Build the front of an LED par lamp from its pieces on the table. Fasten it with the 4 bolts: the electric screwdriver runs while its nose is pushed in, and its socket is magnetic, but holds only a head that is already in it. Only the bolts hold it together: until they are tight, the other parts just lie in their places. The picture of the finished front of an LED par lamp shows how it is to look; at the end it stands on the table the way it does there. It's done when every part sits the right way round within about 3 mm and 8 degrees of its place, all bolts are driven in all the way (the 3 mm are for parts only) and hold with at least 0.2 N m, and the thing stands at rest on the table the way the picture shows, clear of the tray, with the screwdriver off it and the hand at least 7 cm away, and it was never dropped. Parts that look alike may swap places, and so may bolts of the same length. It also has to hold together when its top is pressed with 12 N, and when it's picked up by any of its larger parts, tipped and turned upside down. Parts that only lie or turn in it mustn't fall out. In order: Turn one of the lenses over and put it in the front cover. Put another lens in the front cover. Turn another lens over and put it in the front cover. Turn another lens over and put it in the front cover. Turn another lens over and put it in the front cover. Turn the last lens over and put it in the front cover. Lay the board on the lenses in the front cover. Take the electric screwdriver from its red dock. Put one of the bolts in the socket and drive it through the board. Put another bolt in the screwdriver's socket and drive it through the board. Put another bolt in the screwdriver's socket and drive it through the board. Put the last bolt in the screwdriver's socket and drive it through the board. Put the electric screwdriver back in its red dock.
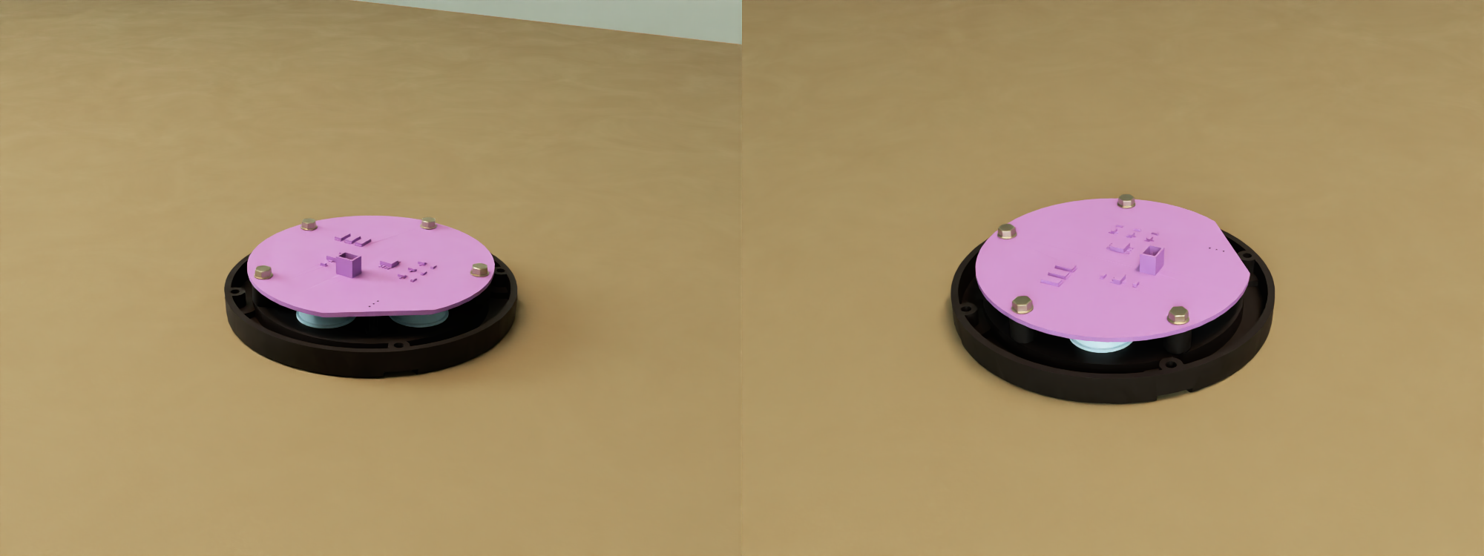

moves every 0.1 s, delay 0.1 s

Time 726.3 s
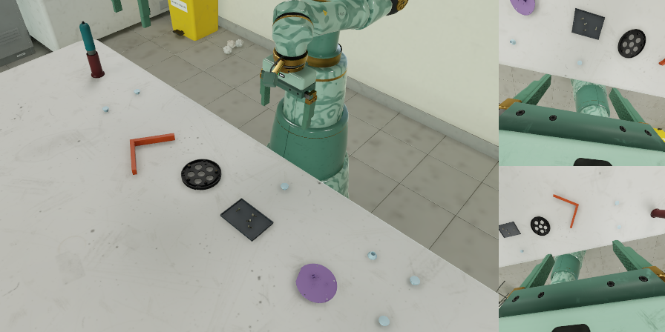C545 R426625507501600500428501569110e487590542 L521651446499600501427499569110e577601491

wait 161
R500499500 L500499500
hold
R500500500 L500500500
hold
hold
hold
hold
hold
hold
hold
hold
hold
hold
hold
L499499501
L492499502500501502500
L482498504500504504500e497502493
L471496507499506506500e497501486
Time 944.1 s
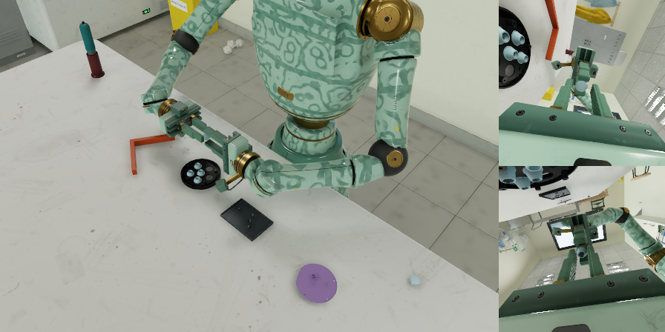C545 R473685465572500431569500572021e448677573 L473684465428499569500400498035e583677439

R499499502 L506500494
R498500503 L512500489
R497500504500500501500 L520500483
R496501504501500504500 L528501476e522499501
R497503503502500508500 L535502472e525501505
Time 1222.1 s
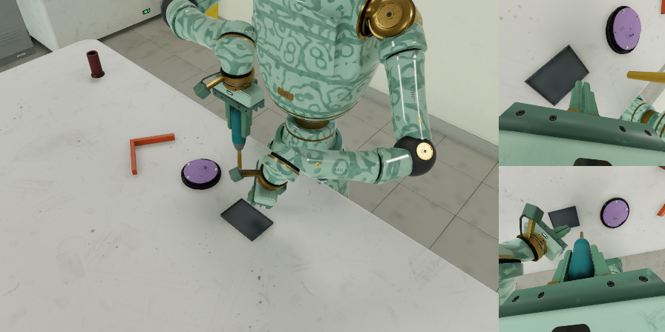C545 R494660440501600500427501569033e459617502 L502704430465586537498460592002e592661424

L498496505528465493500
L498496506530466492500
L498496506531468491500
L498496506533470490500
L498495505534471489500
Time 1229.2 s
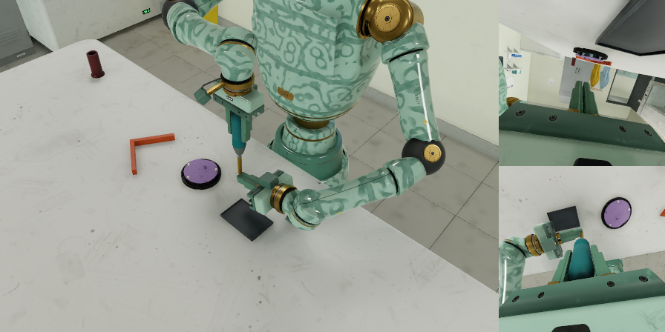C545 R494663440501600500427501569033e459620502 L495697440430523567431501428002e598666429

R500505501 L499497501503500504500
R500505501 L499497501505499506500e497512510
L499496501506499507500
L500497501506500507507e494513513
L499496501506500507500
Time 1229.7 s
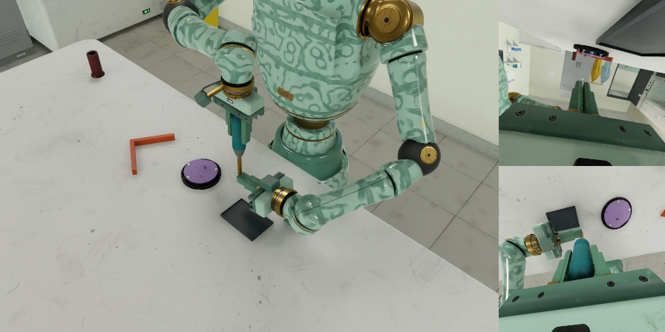C545 R494664440501600500427500568033e459621502 L495697440428513568431501427003e597671434

R500503501500501500500 L499497502505500505500e494511510
L499498501504500504500
Le497507507
L500497501
hold
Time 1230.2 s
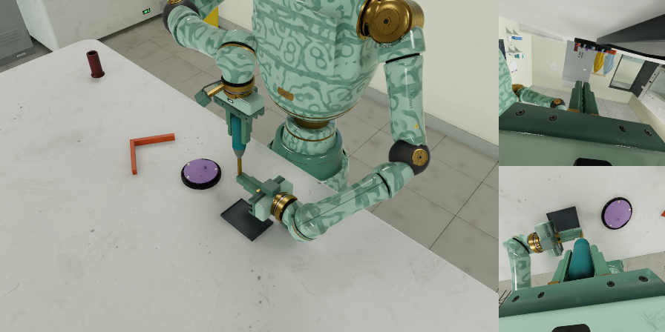C545 R494664440500600499427501569033e459621502 L495697440428504569431501428003e594675438

hold
hold
R501501501 L500498501501500501500
R501500501 L500497501
R500499501 L500498501
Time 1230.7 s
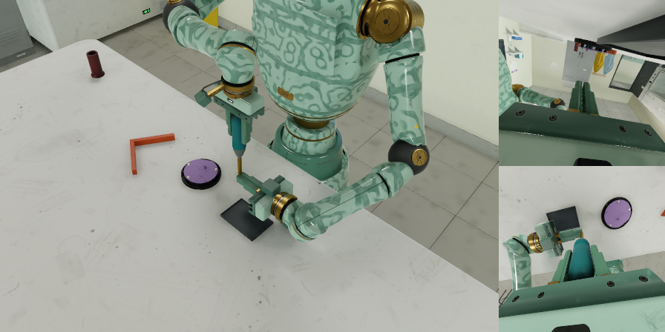C545 R494664440500600500427500569033e459621502 L495697440428503569431501428003e594675438

R500498501 L500498500
R500498501
hold
hold
hold
hold
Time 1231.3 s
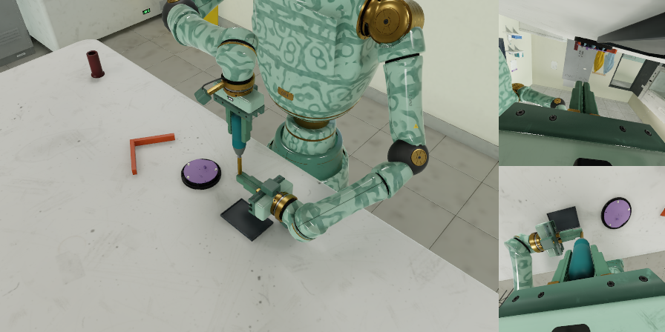C545 R494663440500600499428501569033e459620502 L494696440428503569431501428002e594675438

hold
hold
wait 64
L500499501500500501516
hold
L501499501500500500500
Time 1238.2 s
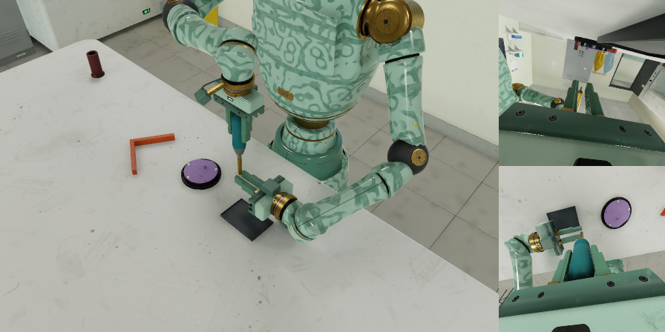C545 R494664440501600500428501569033e459621502 L494696440428502569431501428018e594675438

hold
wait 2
L500500500
R498498502500499500500
R493498506500498500500 L500500501e499503504
R485500511500494500500 L500502501499500499500
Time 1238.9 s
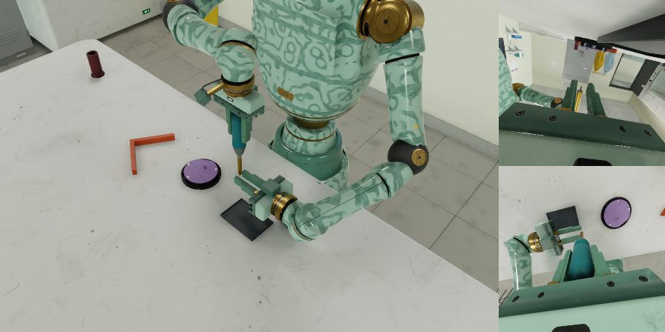C545 R493664441501600500427500568033e457621503 L495696440428502569431501428018e594676438

R477503514500488500500 L499503501498499498500e499504505
R470507515500481500500 L498505504493498495500
R466510514500474500500 L497507509485497489497
R466513512501472500500 L496509512476496484500
R469515511501474500500e487524516 L494509515469495482497e515482483
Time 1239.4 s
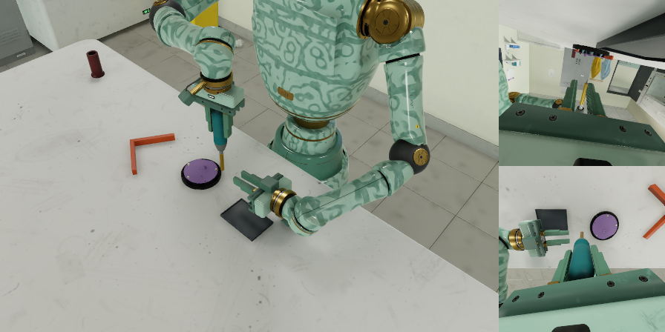C545 R479667447501600499409501541033e446628512 L493699443427522565433497426015e599673437

R476516509500480501500 L494507514465499488500
R485517506500487501500 L496504511463506497500
R493515502500493500500 L497502507463515506500
R498510500 L498501505464522513497
R500505500 L499501505464526516507
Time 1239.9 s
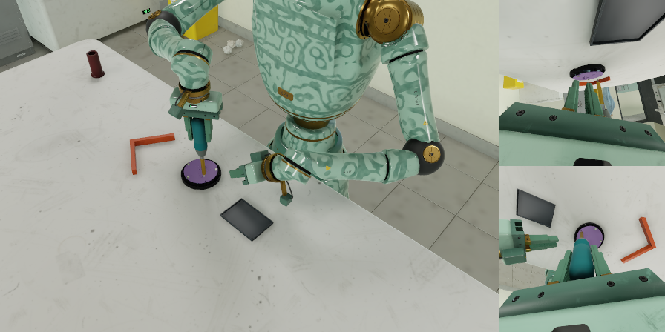C545 R470676450501600500401501515033e444638517 L491702449433561543427457447009e599669432

L499501504465528516500
L499500504466529516500
L498500504466529516500
L498500505466529515500
L498500505466529515500
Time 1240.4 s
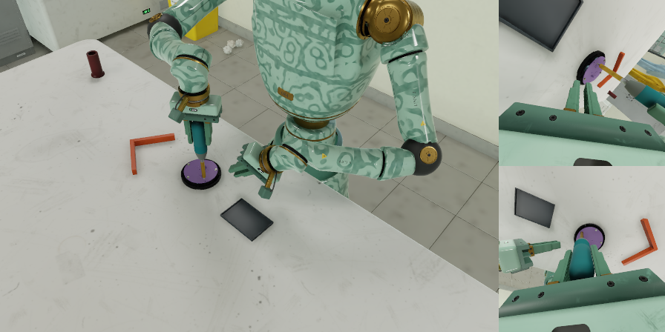C545 R470677450501600500401501515033e445638517 L490703452434566536439425525010e598670432

L498500505466530515500e498502502
L498500505466530515500
L498500505466530515500
L498500504466530514497
L499499504466530514500
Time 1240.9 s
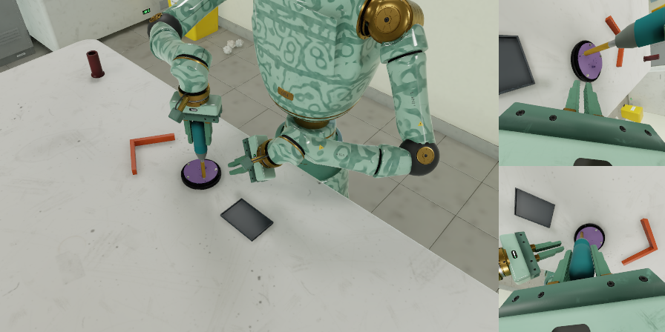C545 R470677450501600500401501515033e445638517 L489703454433567531491452587009e597670432

L499499505466530514505
L498500505466530514500
L498500504466530513500
L498499505465530513500
L498499505465529513500
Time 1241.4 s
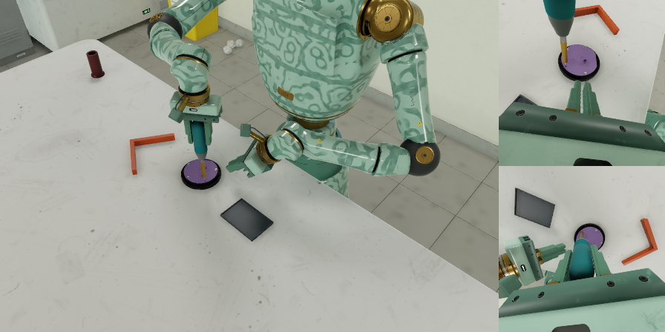C545 R470677450501600500401501515033e445638517 L488704456431567526548516586006e597668430

L498499504464529513500
L498499504464529513500
L498499505464529513500
L498499505463528512497
L498499504462527512500
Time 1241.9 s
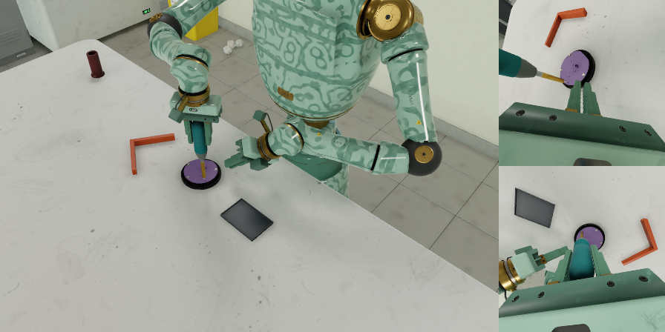C545 R470677450501600500401501515033e445638517 L487704458426564520568570523006e596665428

L498499504462527511500
L498499504462527511500
L498499504461526510500
L498498504460526510500
L497498505460525509500
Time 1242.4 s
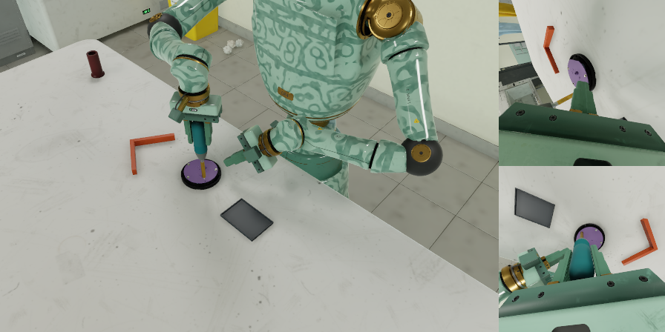C545 R470677450501600500401501515033e445638517 L485703460421560513542568440000e594662425

L497499504460524509500
L497500504460523508500
L498502504465520507500e496500499
L499505504472515505500
L500507503483510503500
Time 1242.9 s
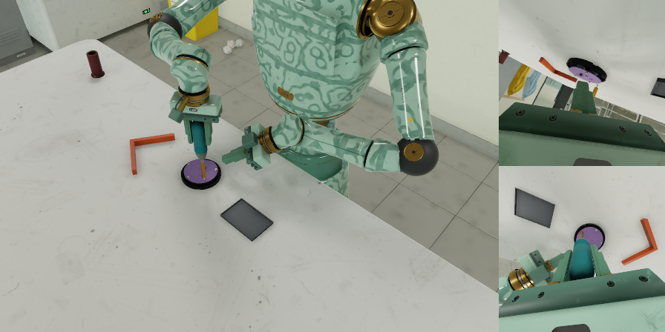C545 R470677450501600500401501515033e445638517 L483704462416554506498509400000e591661424

L500507501492505501500
L500505500
hold
hold
hold
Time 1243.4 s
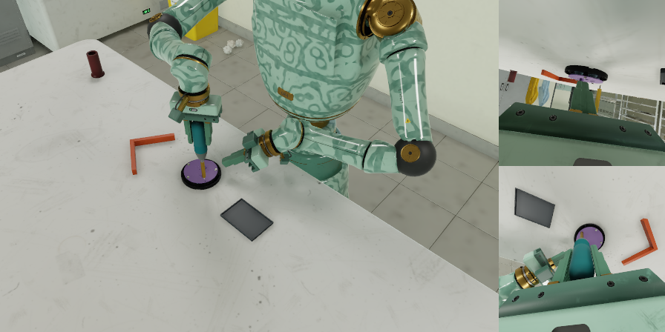C545 R470677450501600500401501515033e445638517 L483706462416553506494501400000e590662424

hold
hold
hold
hold
hold
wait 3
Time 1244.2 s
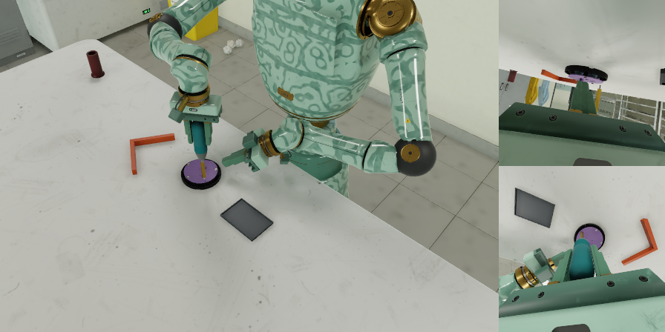C545 R470677450501600500401501515033e445638517 L483706462416553506494502400000e590662424

hold
hold
hold
hold
hold
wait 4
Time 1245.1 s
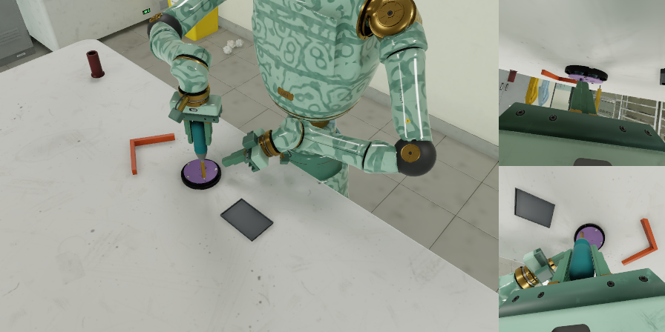C545 R470677450501600500401501515033e445638517 L483706462416553506494502400000e590662424

hold
hold
hold
hold
hold
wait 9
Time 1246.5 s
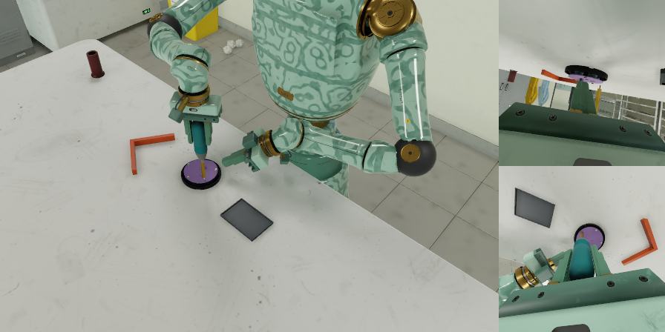C545 R470677450501600500401501515033e445638517 L483706462416553506494502400000e590662424

hold
hold
hold
hold
hold
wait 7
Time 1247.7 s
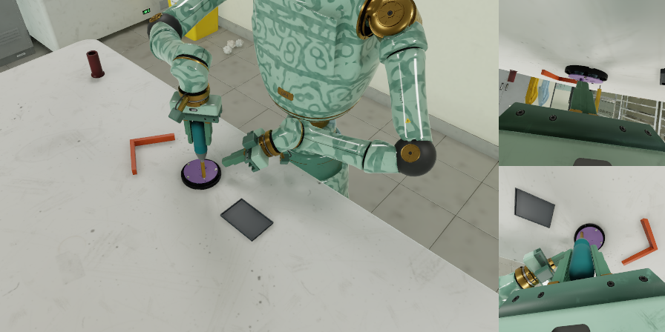C545 R470677450501600500401501515033e445638517 L483706462416553506494502400000e590662424

L499500501
R501499501 L496500501
R502500501 L490500501
R502501501 L483501501
R502501501 L478501502
R501501501 L480503502
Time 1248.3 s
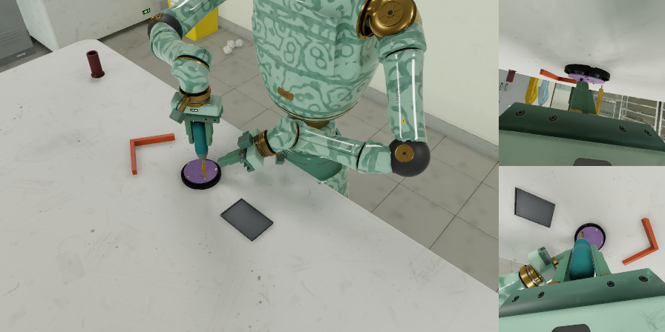C545 R470678450501600500401501515033e445639517 L478707463416553506494502400000e584663425

R500501500 L485505502
R500501500 L492506501
R501501500 L498506500
L501506500
L501504500
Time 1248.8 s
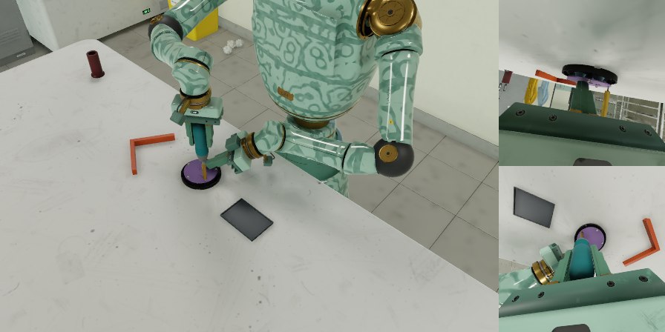C545 R471679450501600500401501515033e445640517 L472710463416553506494502400000e580665426

R500499500 L500505500
L500507500
R501500500
hold
R500499501 L502508500
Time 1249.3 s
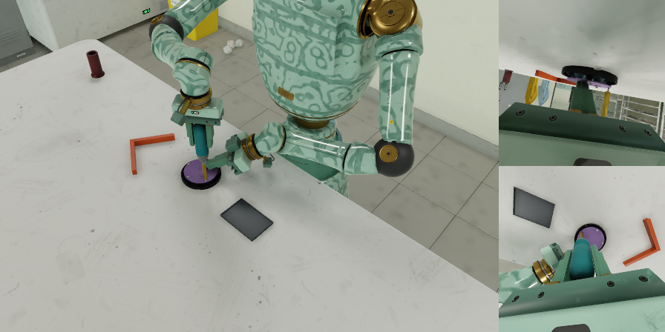C545 R471680450500600500401500515033e445640517 L472710463415552506494501400000e580665427

R499499501
R499499500
R500500499
R501499500
R501499501
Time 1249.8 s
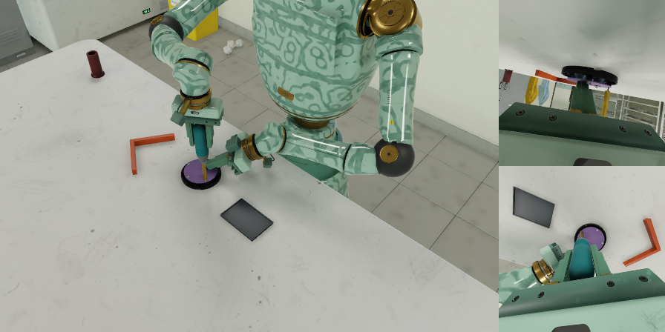C545 R471680450500600500401500515033e445640517 L472710463414551506494501400000e580665427

hold
R500500500
hold
R500499500
hold
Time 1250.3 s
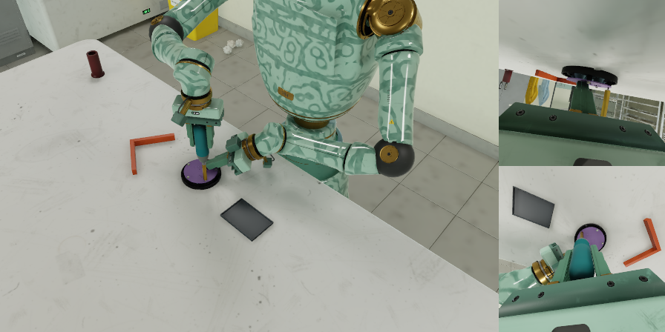C545 R471680451500600500401500515033e445640517 L472710463414551506494501400000e580665427

hold
hold
hold
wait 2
R500500500
R500501500
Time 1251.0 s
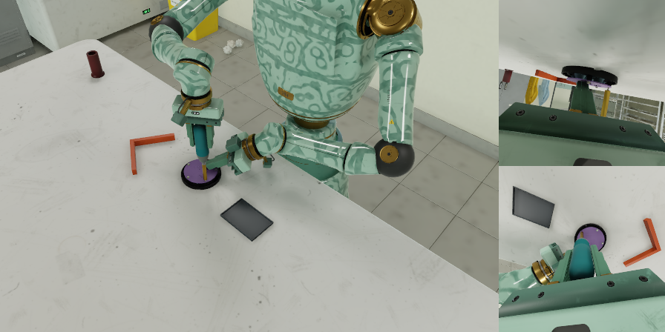C545 R471680451500600500401500515033e445640517 L472710463414551506494501400000e580665427

R500502500
R500502500
R500503500
R500504500
R500504500
hold
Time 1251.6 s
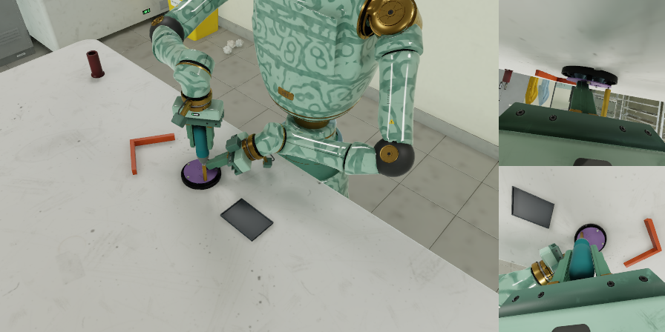C545 R471681450500600500401500515033e445641517 L472710463414551506494501400000e580665427

hold
hold
hold
R500503500
hold
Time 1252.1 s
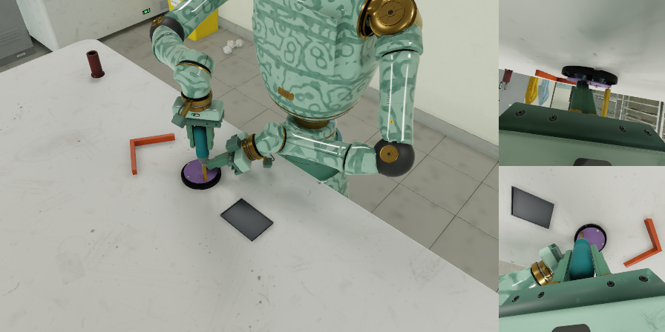C545 R471681450500600500401500515033e445641517 L472710463414551506494501400000e580665427

hold
R500503500
hold
hold
R500503500
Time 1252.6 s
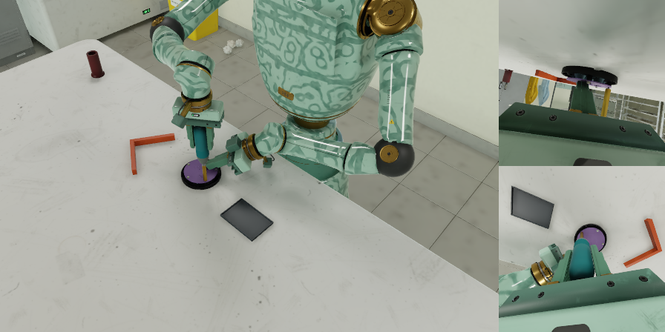C545 R471681450500600500401500515033e445641517 L472710463414551506494501400000e580665427

hold
hold
R500503500
hold
hold
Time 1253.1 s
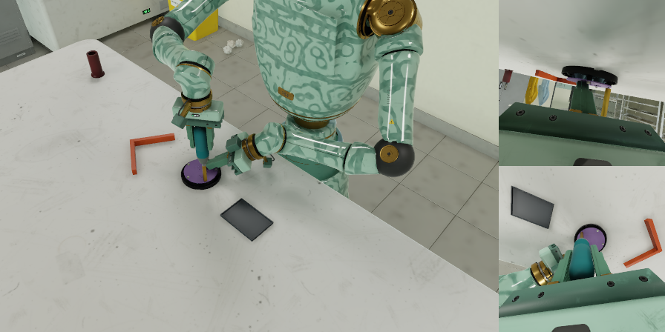C545 R471682450500600500401500515033e446641517 L472710463414551506494501400000e580665427

R500503500
hold
hold
R500503500
hold
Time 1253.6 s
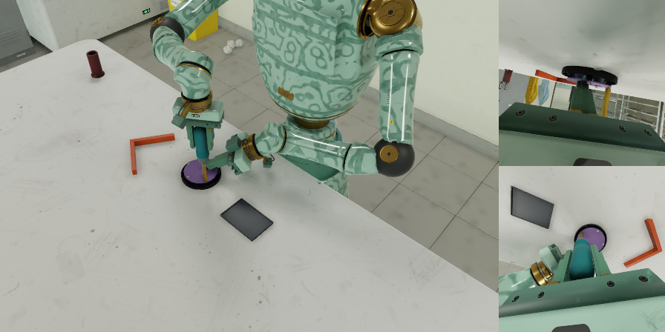C545 R471682450500600500401500515033e446641517 L472710463414551506494501400000e580665427

L501508500
R500503500
hold
hold
R500503500
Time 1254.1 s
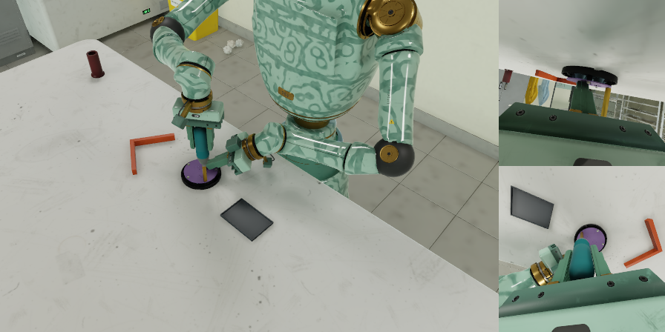C545 R471682450500600500401500515033e446641517 L472710463414551506494501400000e580665427

hold
hold
R500503500
hold
hold
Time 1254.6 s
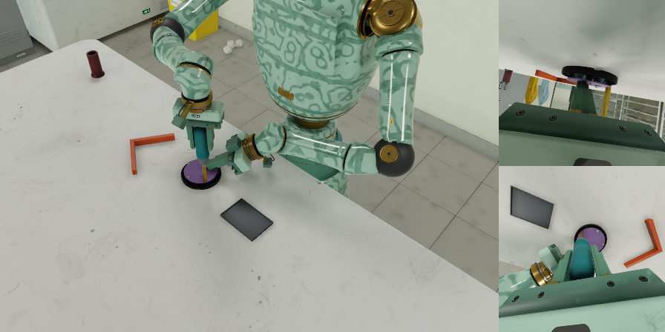C545 R471682450500600500401500515033e446641517 L472710463414552506494501400000e580665427

R500503500
hold
hold
hold
hold
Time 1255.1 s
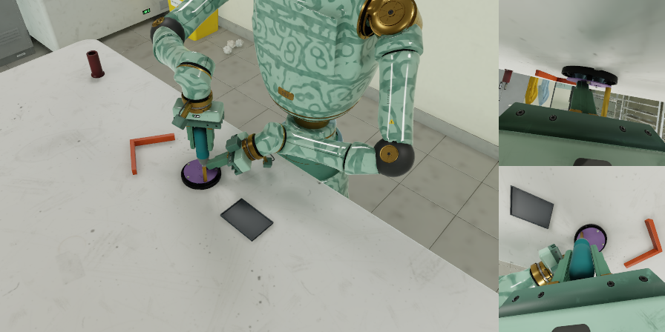C545 R471682450500600500401500515033e446641517 L472710463414552506494501400000e580665427

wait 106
R500502500
R500501500
R500498500
R500496500
R500492500
R500487500e499494499
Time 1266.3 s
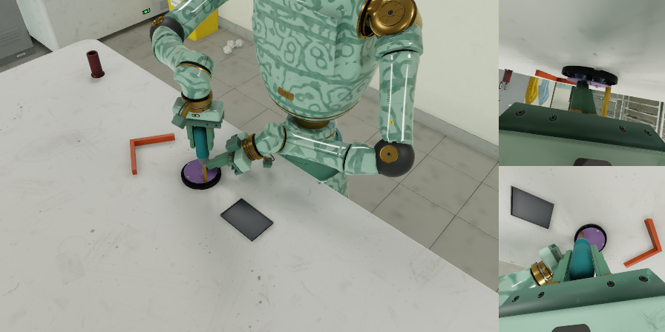C545 R471681450500600500401500515033e445640517 L472710463415552506494501400000e580665427

R500480500 L501506500
R500474500 L502504500
R499473500 L504499500
R500478500 L508493499
R498486503 L512485498
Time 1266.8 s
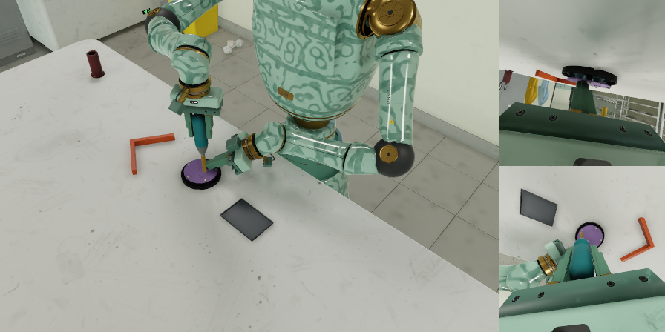C545 R471670450501600500401501515033e443632516 L473709463415553506494502400000e581664426

R495493508500502500500 L516481496
R489497515500504500500 L514482490499501499500
R483498522500506500500e482501520 L508485483499502499500
R476497531501508500500 L496489474498503498500
R471497538501510500500 L484493467498504497507
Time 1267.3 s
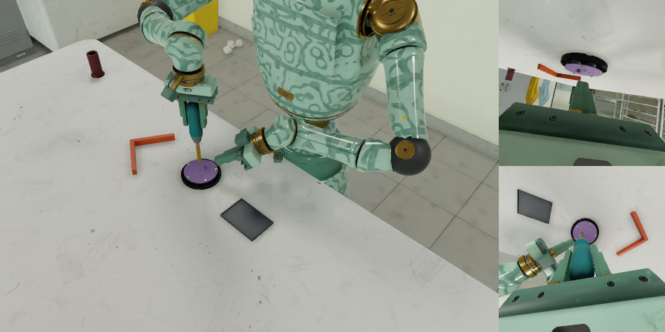C545 R465667458501600499402501522033e435630524 L479701457416554507492500400000e586654419

R467496541501512500500e472496542 L476496463498505497500
R466496542501512500500 L472497462498505497500
R466496542501511500500 L474497462498506496500
R467496542500511500500 L478496464497507495507
R469495540500511500500e486497545 L487495470496510494500
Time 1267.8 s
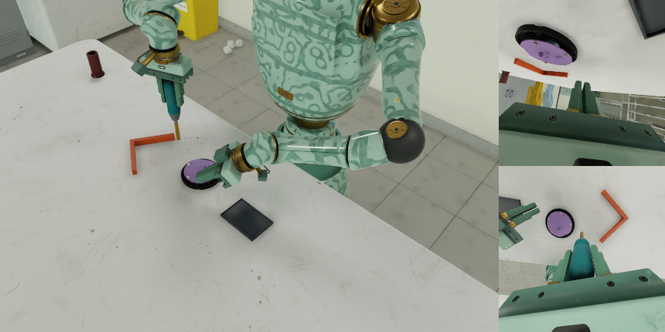C545 R448666479500600500409500541033e422627548 L465699438421559513482497402011e570633413

R472495536501510500500 L496495477496512494500
R474496532501509500500 L502492478496512494507
R477497527500508500500 L509492482496513494500e469451513
R480497525500507500500 L515492489496514493500e490473506
R482497523501507500500 L519496495497515493500e500487501
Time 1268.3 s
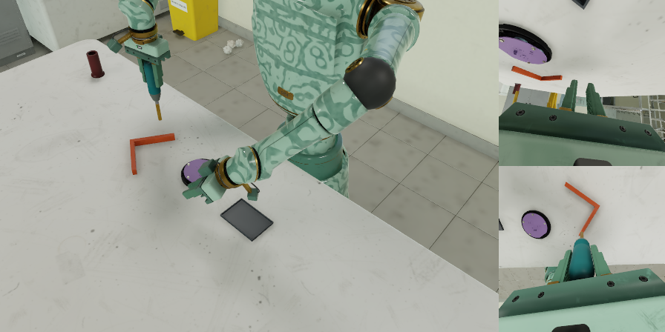C545 R434664497501600500417501556033e419626567 L465695426431568525460493408018e553606416

R479496527501508500500 L523495497497517493507e505490499
R473495535500509500500 L530492501497521493500
R469495541500511500500 L539491507497523493505
R468495542500511500500 L545490514499523494500
R468495541500511500500 L548492520501521495504
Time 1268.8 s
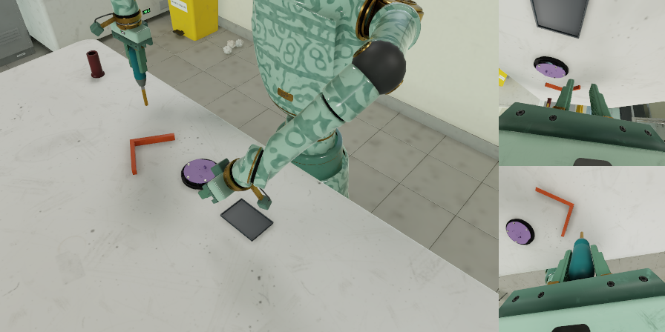C545 R420662514501600500428501569033e420623588 L480691426451577541431494428030e560599415

R468495542501511501500 L548494525501519497500
R467496543501512501500 L548494529502517498506
R467496542500512500500 L546494530503516498500
R467496542500512500500 L542495528503514499500
R468496541501511501500 L535496525502511499500
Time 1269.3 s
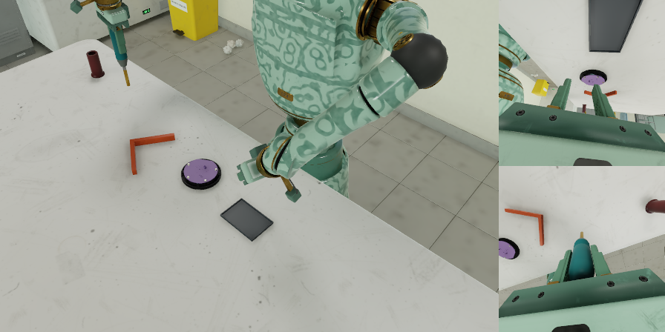C545 R401661539501600499446501584033e426620606 L507687439471577556411499455040e576596412

R468495540501511501500 L527496519502508499500
R468495540500511500500 L518497513502506500500
R468496541500511500500 L510499508
R469496540500510501500 L505499504
R469497539501508501500 L502500502500501500500
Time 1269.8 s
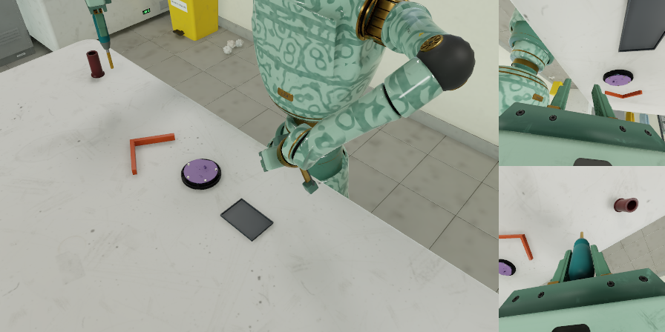C545 R385659559501600500462501592033e431617614 L515686444476576560407500462040e583596411

R469498538501505501500 L500500501
R470498537500503500500
R472498536
R475499532
R478499526
